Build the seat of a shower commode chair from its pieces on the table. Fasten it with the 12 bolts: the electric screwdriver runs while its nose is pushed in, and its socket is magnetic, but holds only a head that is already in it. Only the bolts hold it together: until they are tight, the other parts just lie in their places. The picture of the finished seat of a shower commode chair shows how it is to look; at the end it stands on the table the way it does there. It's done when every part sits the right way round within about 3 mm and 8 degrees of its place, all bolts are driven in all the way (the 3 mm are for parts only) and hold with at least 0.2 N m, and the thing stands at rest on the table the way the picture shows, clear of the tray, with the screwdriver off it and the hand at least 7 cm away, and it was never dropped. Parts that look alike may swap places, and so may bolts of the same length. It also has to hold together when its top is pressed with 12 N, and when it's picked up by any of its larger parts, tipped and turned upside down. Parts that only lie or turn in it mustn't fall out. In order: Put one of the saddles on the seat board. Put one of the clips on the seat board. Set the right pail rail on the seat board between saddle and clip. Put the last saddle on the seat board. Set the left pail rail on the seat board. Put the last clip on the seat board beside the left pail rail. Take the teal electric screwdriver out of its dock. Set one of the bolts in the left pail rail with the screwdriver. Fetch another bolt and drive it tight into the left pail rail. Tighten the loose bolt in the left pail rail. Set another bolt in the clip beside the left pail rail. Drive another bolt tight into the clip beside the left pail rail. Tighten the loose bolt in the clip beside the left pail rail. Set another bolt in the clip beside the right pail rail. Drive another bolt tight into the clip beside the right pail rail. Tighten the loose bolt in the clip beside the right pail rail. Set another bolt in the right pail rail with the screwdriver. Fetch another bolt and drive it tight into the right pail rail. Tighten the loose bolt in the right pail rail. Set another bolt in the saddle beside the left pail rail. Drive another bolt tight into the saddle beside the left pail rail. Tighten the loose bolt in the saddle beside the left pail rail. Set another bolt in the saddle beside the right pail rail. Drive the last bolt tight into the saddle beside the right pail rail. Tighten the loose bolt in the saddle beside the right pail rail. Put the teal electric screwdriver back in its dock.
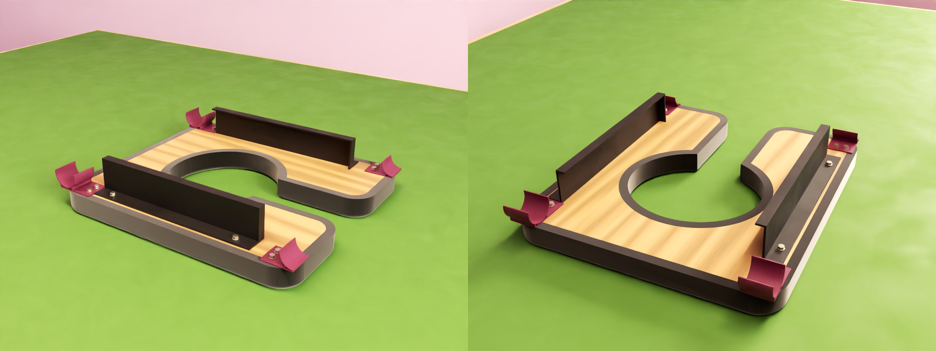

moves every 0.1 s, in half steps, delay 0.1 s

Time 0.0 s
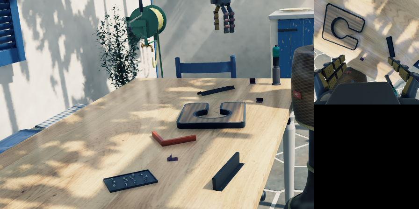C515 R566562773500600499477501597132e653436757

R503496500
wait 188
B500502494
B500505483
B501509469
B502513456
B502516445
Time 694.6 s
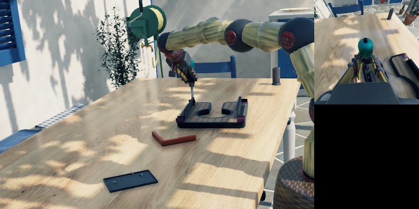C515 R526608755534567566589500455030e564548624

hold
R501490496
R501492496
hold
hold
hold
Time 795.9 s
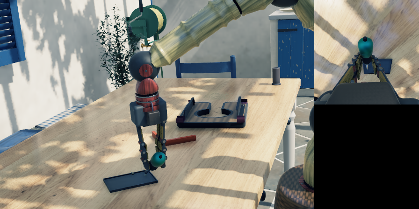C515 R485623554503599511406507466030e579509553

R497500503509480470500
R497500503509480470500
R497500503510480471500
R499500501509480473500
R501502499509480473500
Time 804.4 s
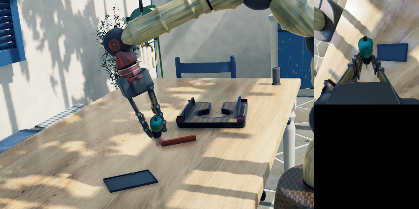C515 R488605580530595498408529474030e567510564

R540470595491538513500
R542472596492538512500
R543474595493536513500
R543478592493536513500
R547478590495536512500e535502524
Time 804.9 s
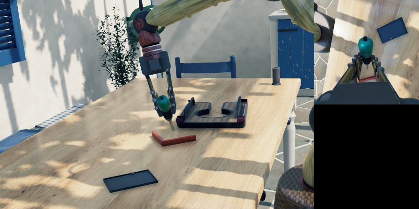C515 R498599605514597481402516507030e579506572

R549476595495536512500
R549476595496536513500
R546480595496536513500
R546482592495536512500
R546484592495536512500
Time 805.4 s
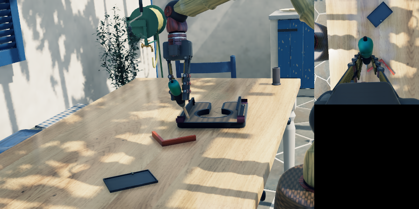C515 R511594632493596473409505542030e590505580

R548484592498534511500
R547482590498534511500
R548480589498536511500
R551482589498536511500
R553484587498536514500
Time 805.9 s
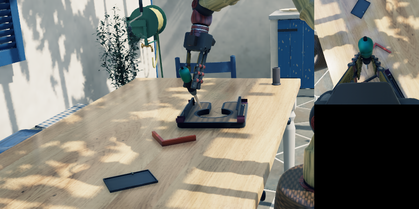C515 R522590655475593474425499566030e594505585

R551486586498536514500
R552488584498536511500
R552492584499536510500
R552492584499538513500
R557490586499538513500
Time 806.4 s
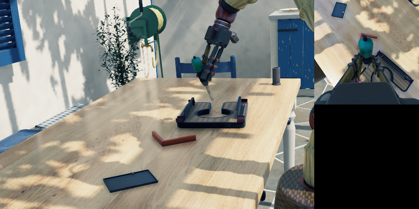C515 R536588679457588482452494587030e600507593

R560490586499538513500
R558492587499538513500
R560494588500540514500
R563492588500542514500
R567494587500544514500
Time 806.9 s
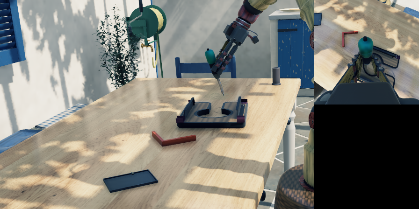C515 R551587703443582498486492599030e606510602

R570496587502546515500
R569502584502548515500
R569506581502550515500
R566510576501552517500
R563514570502552518500
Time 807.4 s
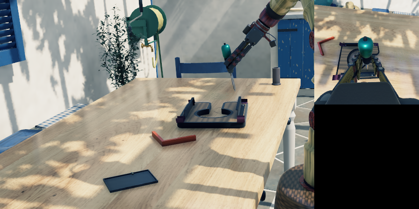C515 R569588726436573524528493596030e613513607

R556524557503550517500
R545532545503546514500
R529540527503534511500
R515544511502522507500
R504540501500512503500
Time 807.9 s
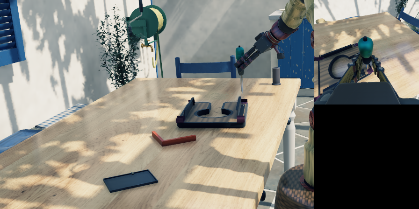C515 R583596741442564550565499576030e616516608

R500530497
R500518497
R500510497
hold
hold
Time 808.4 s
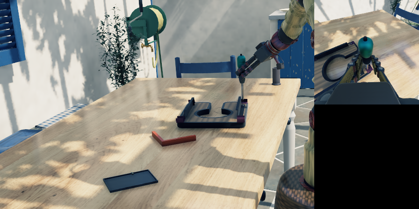C515 R583605742444563553569500572030e616518609

hold
hold
hold
R503496497500500503500
hold
hold
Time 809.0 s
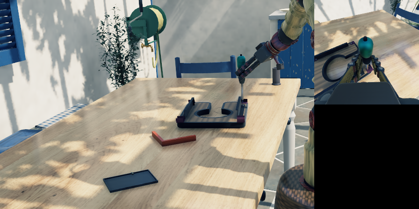C515 R583605742443563553569501573030e616518609

hold
R500494497
hold
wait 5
R503496497
R503498497
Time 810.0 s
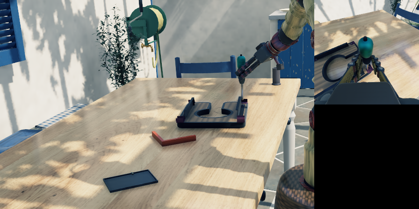C515 R583605742443563553569501573030e616518609

R501500499
R500500497
hold
R501498496
hold
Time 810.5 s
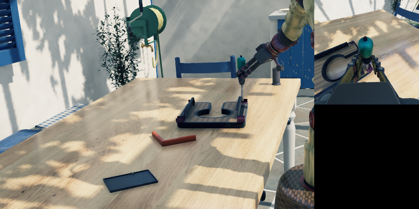C515 R583606742443563553569501573030e616519609

R501498496
R501498496
R503498497
hold
R503496500
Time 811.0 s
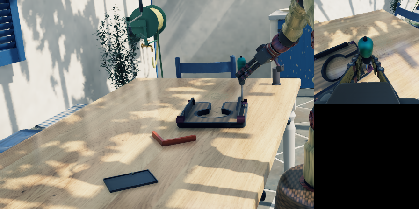C515 R583607742443562553569501573030e616519610

R501498501
hold
R500494497
hold
R501494496
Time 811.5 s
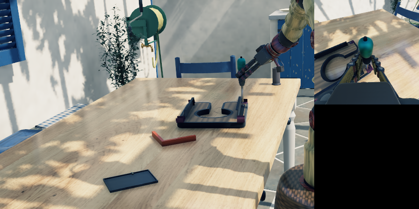C515 R583607742443563553569501573030e616519610

R503498497
hold
hold
R500496497
hold
R500498497
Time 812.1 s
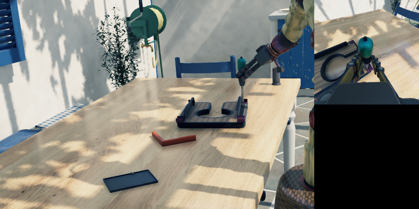C515 R583608742443563553569501573030e616519610

R503498497
R503498497
R503500497
R501502496
hold
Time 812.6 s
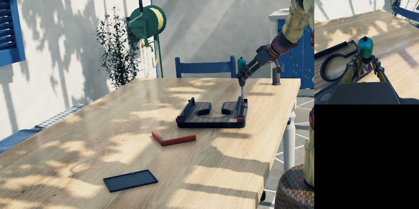C515 R583608742443562553569501573030e617520610

R500498497
hold
hold
hold
hold
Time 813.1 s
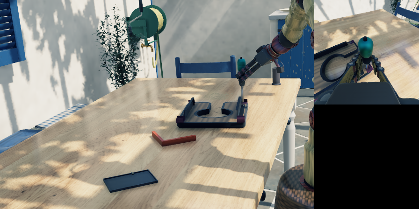C515 R583608742443562553569501573030e616519610

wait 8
R500500497
hold
R499500499
hold
R497498497
R498498496
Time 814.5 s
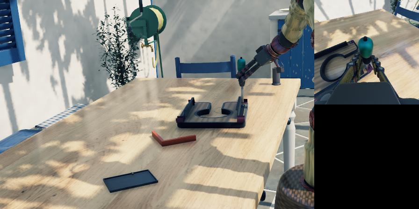C515 R583608742443563553569501572030e616520611

hold
R501500496
R503500497
R503500500
hold
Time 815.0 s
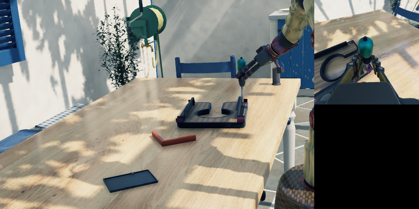C515 R583608742443562554569501573030e616520610

R500498500
R497498497
hold
hold
R500498497
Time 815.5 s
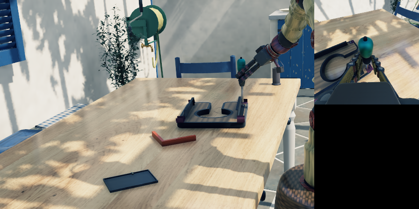C515 R583608742443563553569501572030e616520610

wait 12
R500500497
R501500496
R501502496
R501504496
R501506496
R500508497
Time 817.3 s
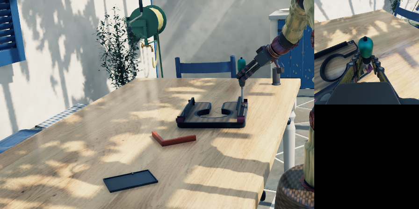C515 R583608742443562554569500572030e616520610

hold
hold
hold
hold
hold
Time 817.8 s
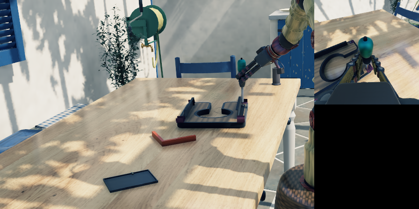C515 R583609742443562554569501572030e617520611

hold
R501502496
hold
R500498497
R500496497
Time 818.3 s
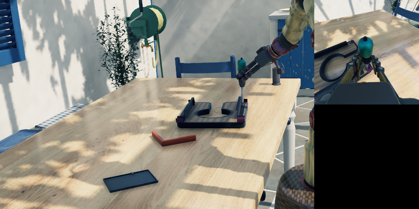C515 R583609742443562554569501573030e617520610

R500496497
hold
hold
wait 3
R499498499499500499500
R493498499498500493500
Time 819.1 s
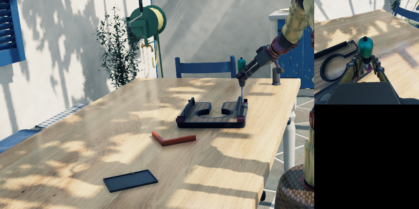C515 R583608742443562554569501572030e616520610

R485498502495500485500
R475498504495500476500
R470500505493500472500
R469502504492500471500
R470502505492500471500
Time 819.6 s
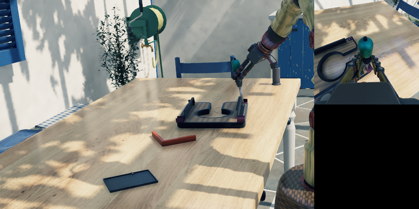C515 R578609743454573551569492572030e612517611

R470502505493498472500
R475500507495498476500
R482496505498500485500
R490492502
R496486499503498500500
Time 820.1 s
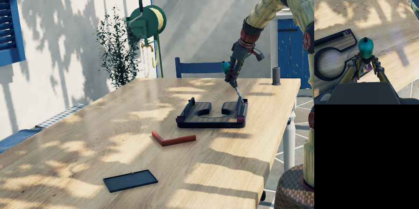C515 R571610745475586545565480573030e604516615

R500484497
R500488497501500501500
hold
R501494499
hold
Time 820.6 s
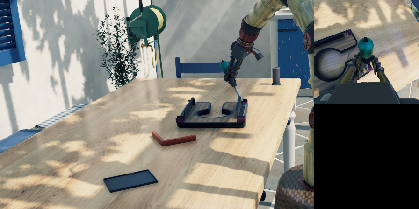C515 R571609745475585546565480574030e604515615

hold
hold
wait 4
R501494496
hold
hold
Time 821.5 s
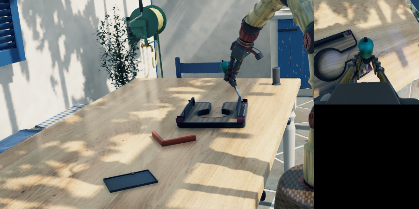C515 R571608745475585546565480574030e604515615

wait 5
R503486497
R503476497
R498458496497502500500
R494444495492504500500
R481436485483510503500
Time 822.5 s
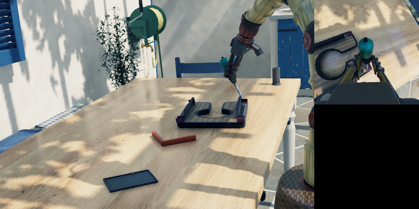C515 R570602745475586544566482573030e603514614

R466438471475514504500
R449452452469518501500
R437468439467522500500
R430484429469524498500
R429494423473524494500
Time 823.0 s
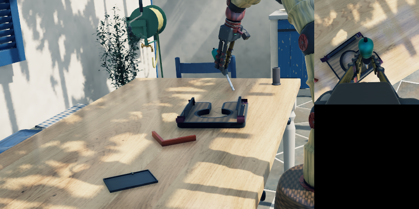C515 R559592735480594526577499564030e599513615

R429502420478524491500
R431504419483522489500
R432502417484522488500
R433502419487522488500
R435506420490522488500
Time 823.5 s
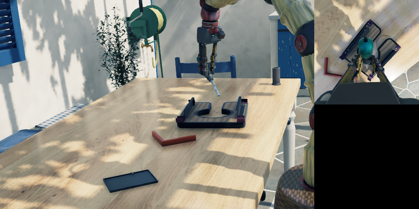C515 R540593715493599512589500546030e589512611

R438506417494520486500
R438504417497520486500
R438500417500520486500
R442500416500520486500
R445502413501520484500
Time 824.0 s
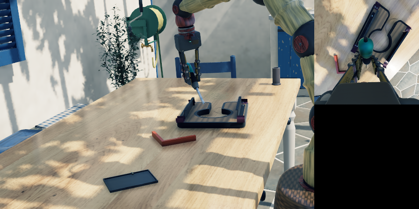C515 R522596691510599508596488527030e578511602

R446498414504520487500
R446496417507520487500
R450496415507520487500
R449498414509520487500
R447500413511520488500
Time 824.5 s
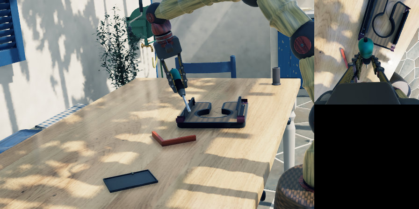C515 R509597672523597511597476510030e571510595

R447498410514520488500
R447500410514520488500
R449500411515518490500
R453500412517518491500
R457498411518518492500
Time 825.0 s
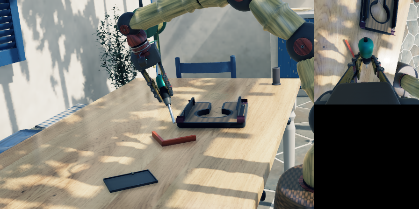C515 R495598648536591519593465489030e561512586

R456496410520518494500
R452496411521518495500
R452498411524516495500
R454500411524516495500
R457502411527516498500
